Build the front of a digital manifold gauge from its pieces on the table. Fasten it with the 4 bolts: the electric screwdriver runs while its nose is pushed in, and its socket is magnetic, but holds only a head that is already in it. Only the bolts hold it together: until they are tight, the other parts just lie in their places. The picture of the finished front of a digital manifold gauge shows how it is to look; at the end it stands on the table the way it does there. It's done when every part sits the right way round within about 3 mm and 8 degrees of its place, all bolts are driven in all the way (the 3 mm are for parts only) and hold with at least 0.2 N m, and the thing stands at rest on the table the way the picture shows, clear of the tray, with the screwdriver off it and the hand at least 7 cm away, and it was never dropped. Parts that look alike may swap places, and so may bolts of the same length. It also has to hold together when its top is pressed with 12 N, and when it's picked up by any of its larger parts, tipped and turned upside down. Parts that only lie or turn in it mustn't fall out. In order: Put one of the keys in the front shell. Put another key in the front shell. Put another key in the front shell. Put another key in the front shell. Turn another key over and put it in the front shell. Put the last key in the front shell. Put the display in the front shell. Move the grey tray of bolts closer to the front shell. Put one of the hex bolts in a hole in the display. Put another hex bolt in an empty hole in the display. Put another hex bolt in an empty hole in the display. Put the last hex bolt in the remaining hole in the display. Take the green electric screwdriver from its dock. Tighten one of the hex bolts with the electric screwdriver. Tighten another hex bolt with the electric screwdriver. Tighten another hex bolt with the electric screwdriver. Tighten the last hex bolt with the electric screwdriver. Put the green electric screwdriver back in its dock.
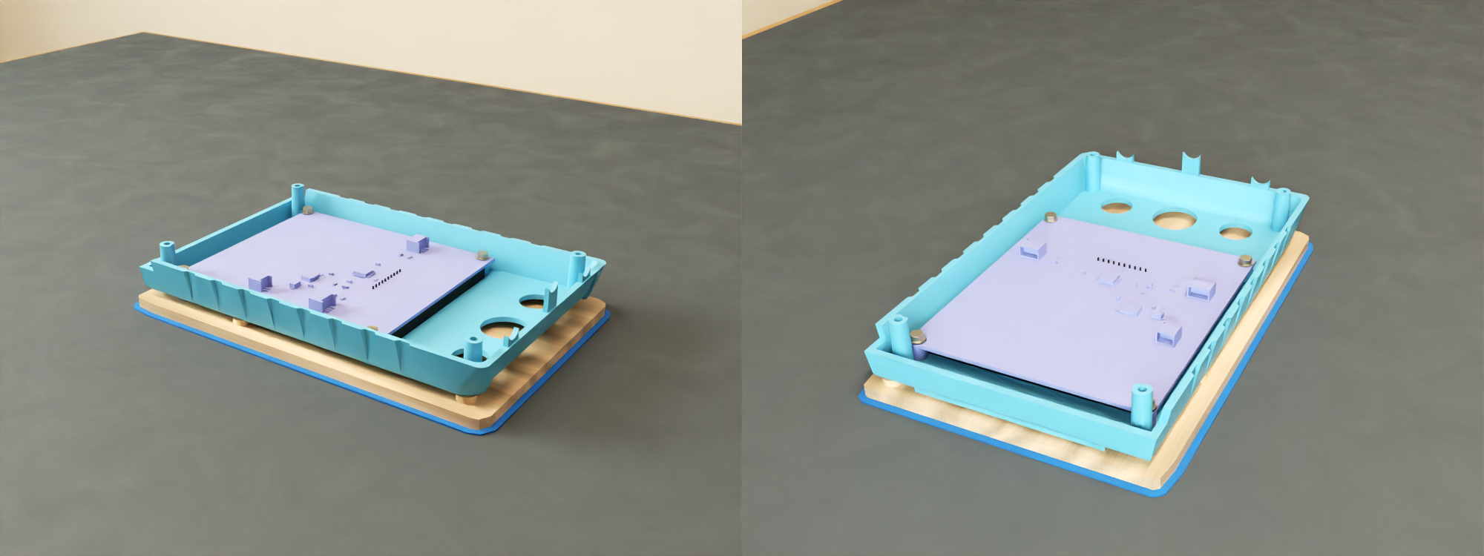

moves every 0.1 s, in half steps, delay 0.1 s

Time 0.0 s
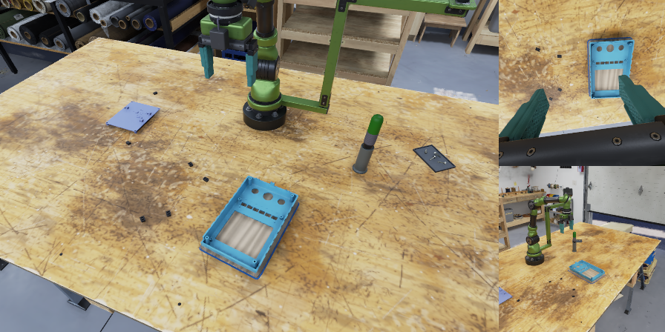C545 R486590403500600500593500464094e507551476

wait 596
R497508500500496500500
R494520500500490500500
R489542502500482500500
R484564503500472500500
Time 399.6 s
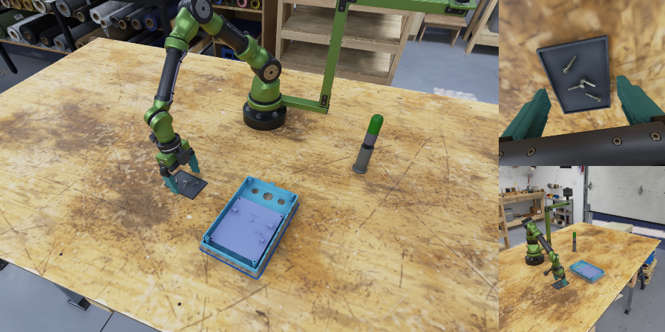C545 R447676402518598489551500586089e461572465

R499482499
R500492500
hold
hold
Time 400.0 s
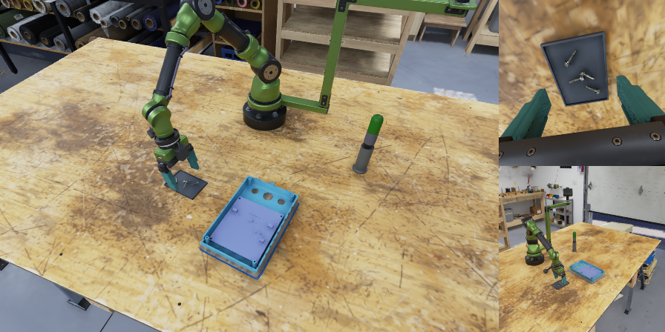C545 R447673402518598489551500586089e462571466

R500500500
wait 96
R500500500500500500460
R500494500501502501460
R499486499505506503460
R496486496515514511500
R492490494526526517500
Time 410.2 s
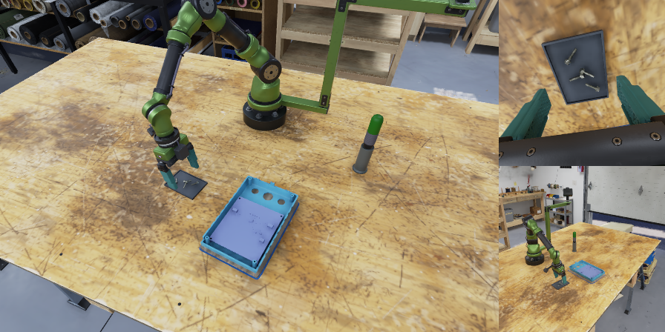C545 R446671402514599494556497583075e465570464

R489494491535534525460
R488496492539540529460
R488498492542542532467
R485498492543544531500
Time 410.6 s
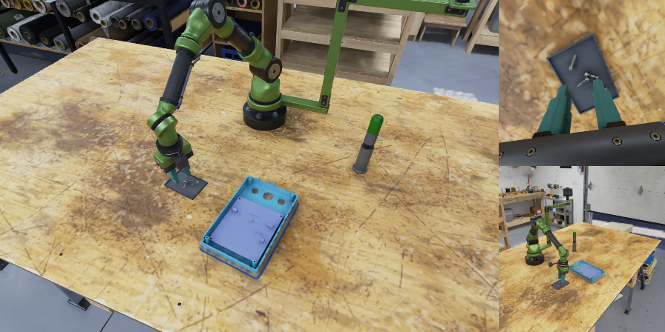C545 R444670400498599516575491566024e471571453

R486498491543544531500
R486500494543542531500
R488500492539538529500
R491502492535534525500
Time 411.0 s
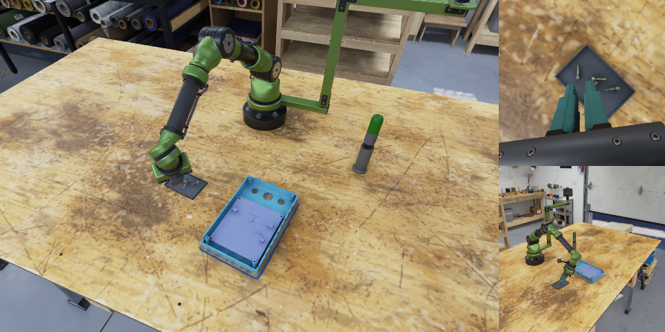C545 R441670398487585551594495533013e478587432

R495508494523524517500
R496516498514512509500
R497514500505506503500
hold
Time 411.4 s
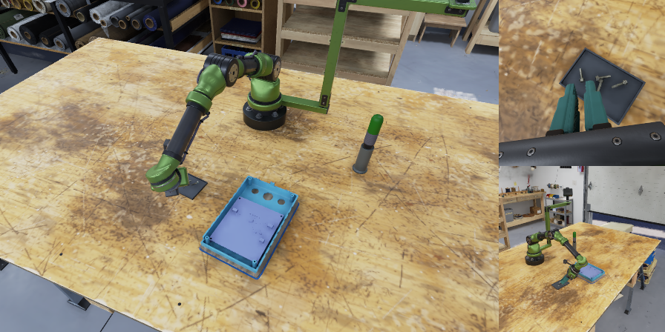C545 R440672397487577563598500521013e479596426

R499500501500500500500
hold
R500500500
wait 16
R500502506504500502500
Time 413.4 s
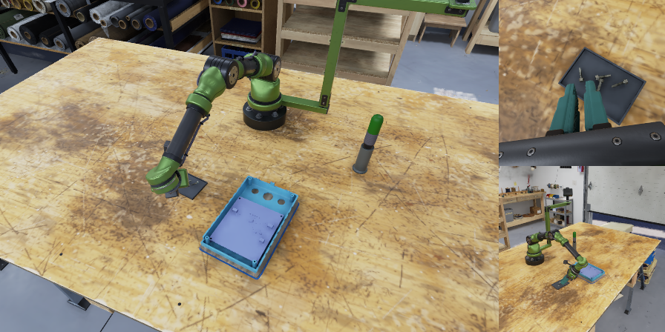C545 R440672397487577563598500521013e479597425

R499506511511500503500
R496510520522498504500
R494512524529498506500
R494514524528500507500
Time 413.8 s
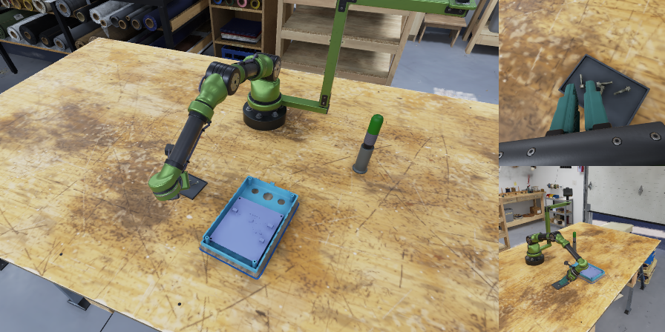C545 R439674401484566573598500522013e481603422

R494514524521500505500
R496514520514500504500
R498514515
hold
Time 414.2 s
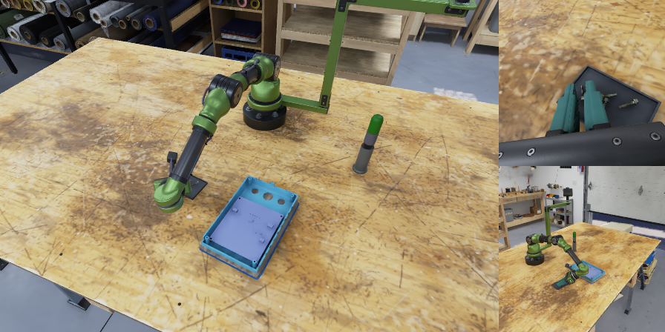C545 R438677405482557580598501521013e482608420

hold
R500500500
R500502500500500500497
R500502500500500500506
R500500500
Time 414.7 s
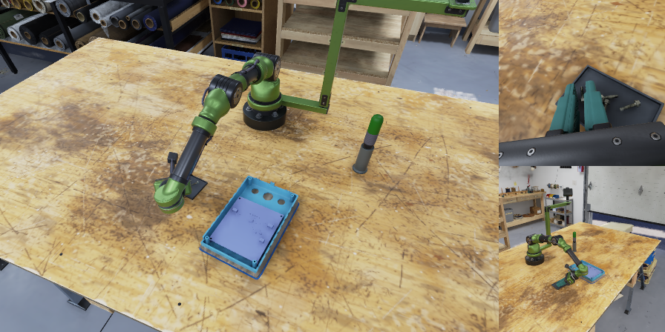C545 R438677405482557580598501522009e481608420

R500500500500500500497
hold
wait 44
R500498500
R500488500
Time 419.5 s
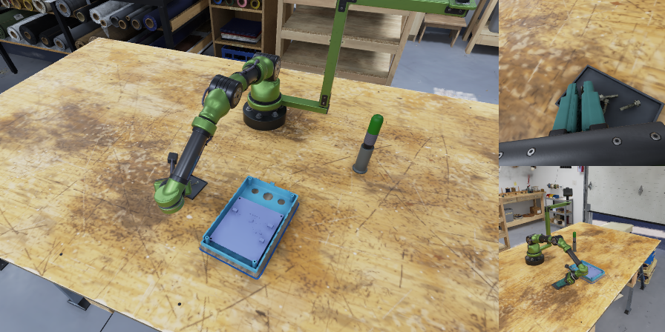C545 R438677405482557580598501522008e481608420

R500476500
R506456492493506498500
R514442482485514498500
R523450463470528500500
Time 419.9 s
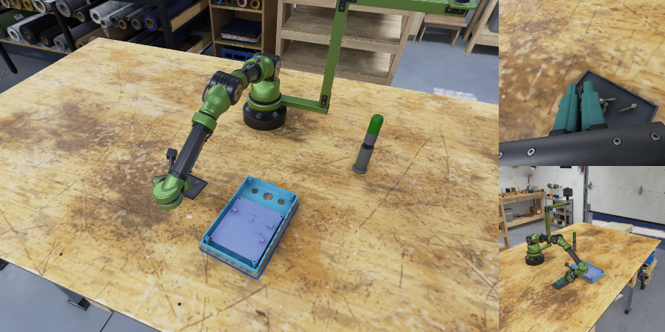C545 R439672405484559579598500520008e482605421

R536468444458542497500
R541482434451548498500
R539488433449548503500
R542492433449548508500
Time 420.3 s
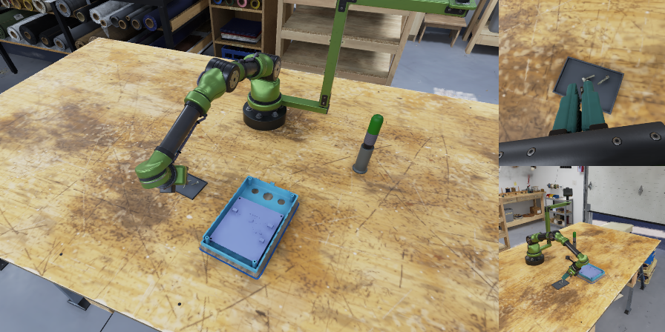C545 R445664395503579561600501493008e479598425

R544494432450550513500
R545494430451550517500
R545494430452548521500
R548496431455548524500
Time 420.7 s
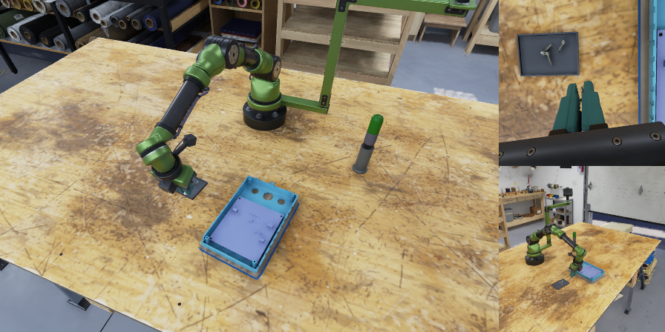C545 R454663380511596526591501458008e480585432

R545500430456550529500
R544502432460550533500
R542502430464548538500
R542504430466548541500
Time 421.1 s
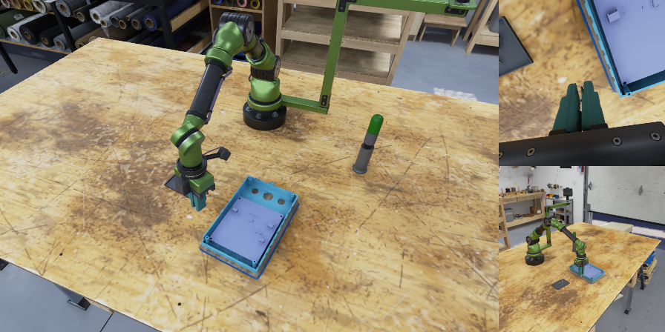C545 R464663366493600494570500429008e492574436

R541506434469546541500
R531518454477534531500
R519528470485520519500
R505532488494510508500
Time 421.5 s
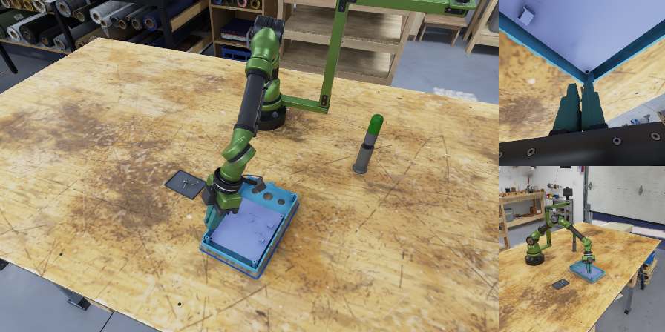C545 R473666352462590480544499410008e512578430

R502526496
R499514501
R501506501
hold
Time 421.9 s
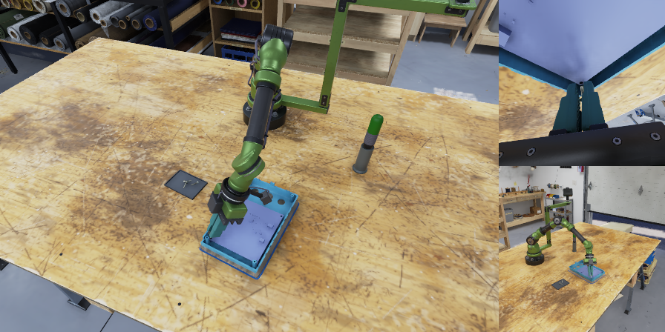C545 R473670351459589480541498409008e513580428

hold
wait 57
R500504500
R500508500497500500500
hold
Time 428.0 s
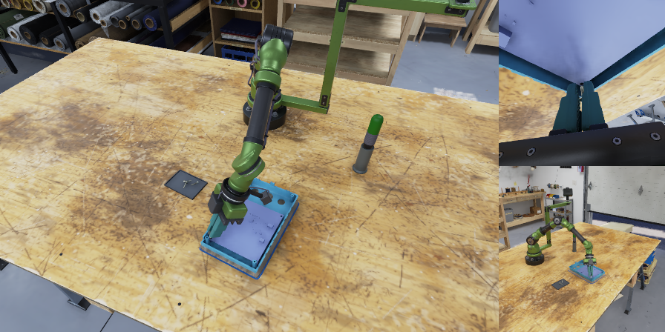C545 R473671351459589480541498409008e514580428

R503502500
R501500501
hold
hold
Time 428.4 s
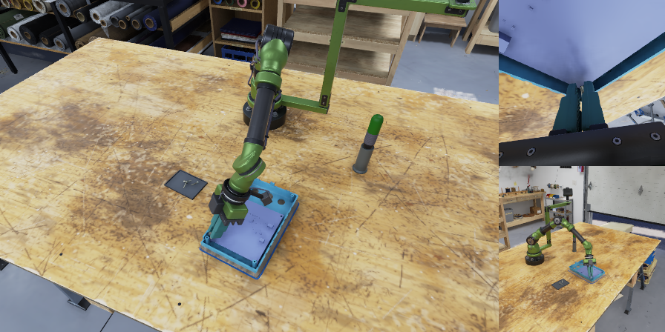C545 R473671352459589479541497409008e514580428

R499502499
hold
hold
R501500499
hold
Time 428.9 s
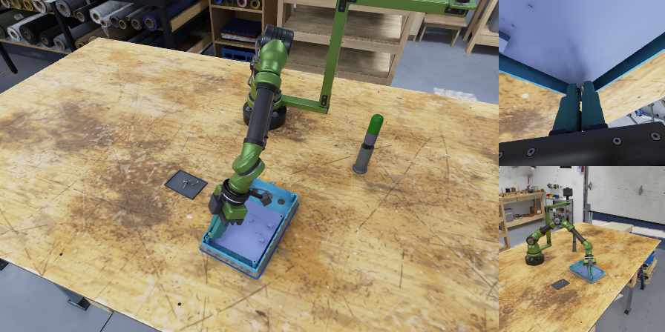C545 R473672351459589479541497409008e514580428

R503500500
R501500501
R499502501
hold
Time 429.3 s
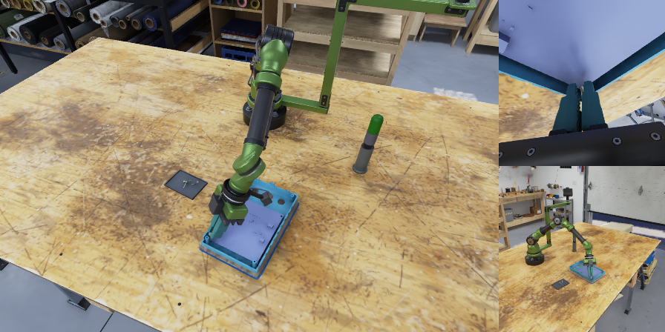C545 R473672351459589479541497409008e514580428

hold
R500504500
hold
hold
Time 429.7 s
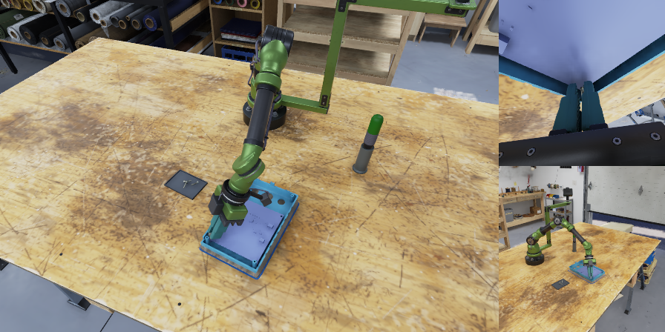C545 R473672351459589479541497409008e514580428

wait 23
R500500500500500500504
hold
hold
hold
hold
hold
hold
hold
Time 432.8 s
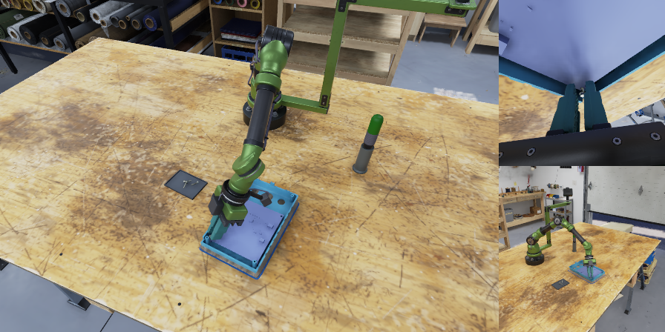C545 R473672351459589479541497409012e514581428

hold
hold
hold
hold
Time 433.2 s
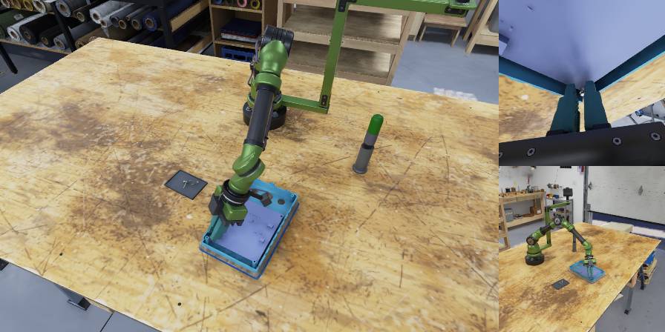C545 R473672351459589479541497409012e514581428

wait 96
R500498500
R500490503501494499500
R498482510504486496500
R495486521510468491500
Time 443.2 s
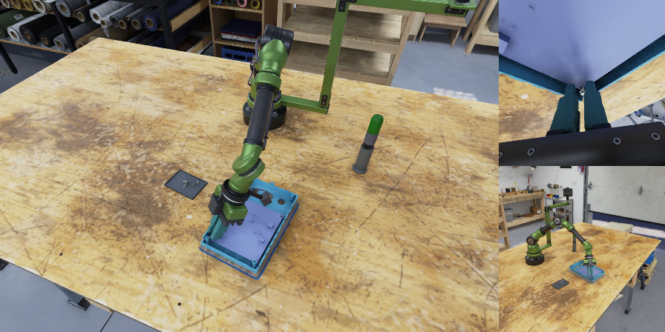C545 R473671352460589478543497410012e513580428

R493492531515452487500
R489494539518438484500
R490494543519432483500
R490496543522430483500
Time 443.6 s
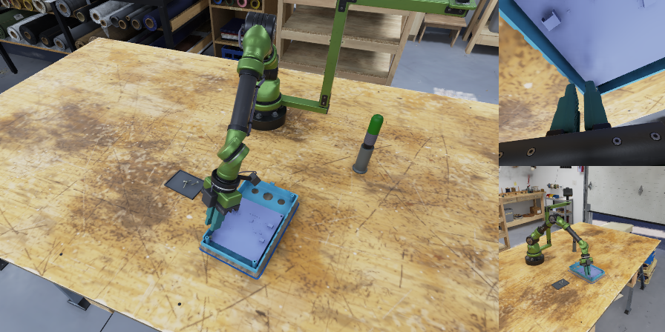C545 R471669359478595477574501432012e497572437

R492496542523430487500
R491498541526430490500
R491498541527428495500
R489498542527428497500
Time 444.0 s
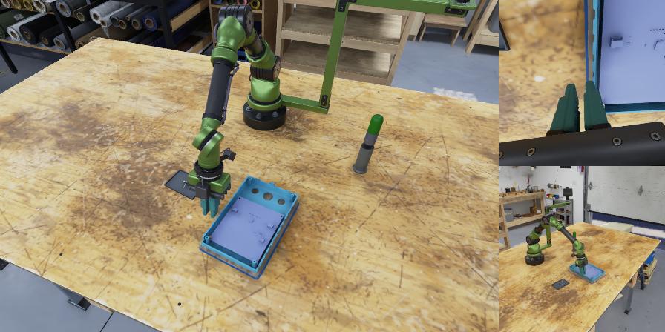C545 R470668368496599488597501477012e486573440

R490498543527430500500
R490500543527430503500e486508499
R489500542526430509500
R489500542525430513500
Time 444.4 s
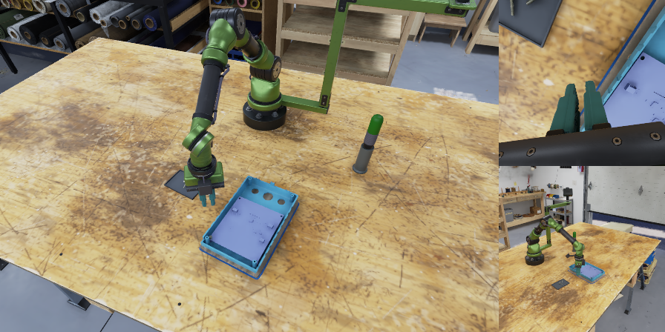C545 R468668376498600504597501523012e484574440

R492500542523430514500
R491500541522430515500
R489502542520430520500
R489502542517430522500
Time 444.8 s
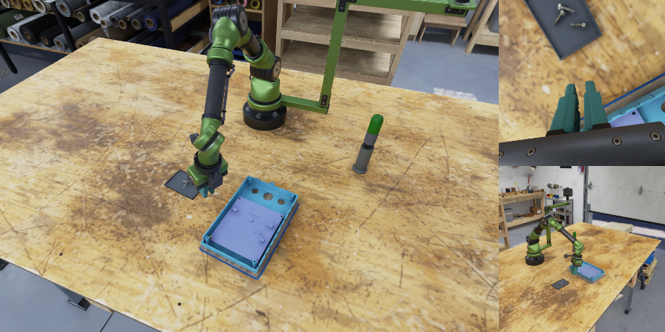C545 R465668386480596517569502573012e487571442

R490504543513430523500
R490504543508430525500
R490504543507430526500
R489504542503432527500
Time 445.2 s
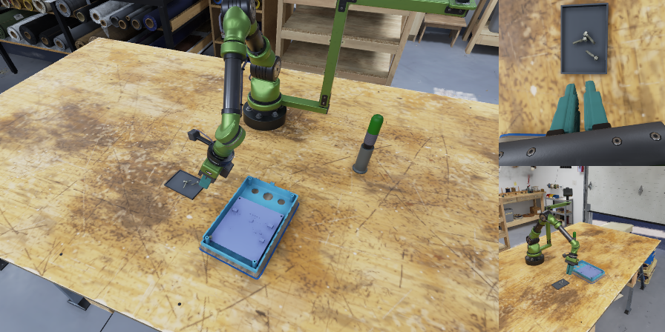C545 R463669394459590510529503596012e492566447

R492504539500432527500
R494504538500436524500e521476535
R492506534500446521500
R493512522499464514500
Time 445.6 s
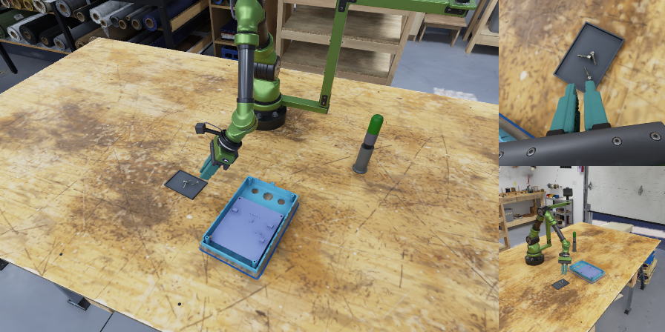C545 R461670402442581486479502598012e498559455

R497516511501480507500
R498512504
hold
hold
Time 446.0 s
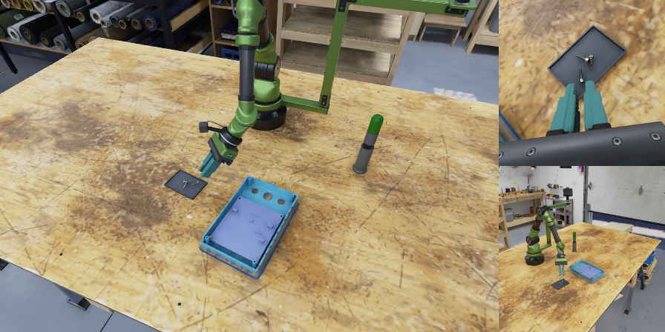C545 R460672405441577475461500592012e499559455

hold
R500500500
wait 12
R497502500500500503500
R493504498497500508500
R488508495494500514500
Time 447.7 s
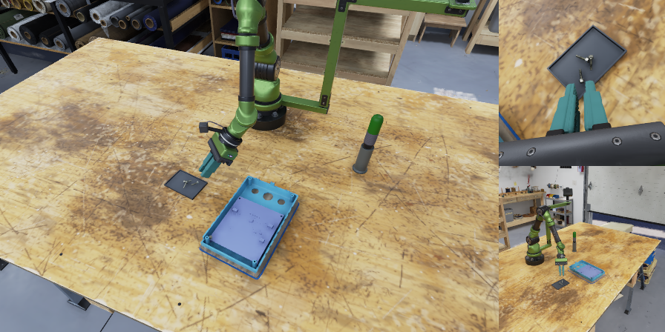C545 R460672405440576475462500592012e499559455

R482512492490498522500
R478514490489498526500
R477516489489498526500
R481516488490498519500
